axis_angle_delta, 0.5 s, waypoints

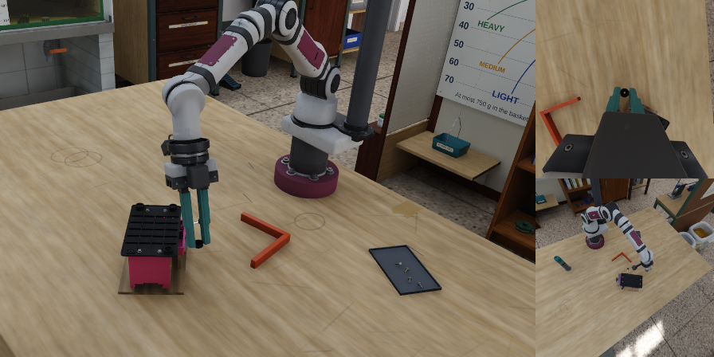R 508 193 147, 8 31 -95, 97 -26 -1, 16. Camera 973 785 699, -63 -60 -49, -72 68 9

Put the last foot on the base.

position: 7.1 -8.4 -1.1; rotation: -0.48 -0.52 -0.71 0.7; gripper: 0.0
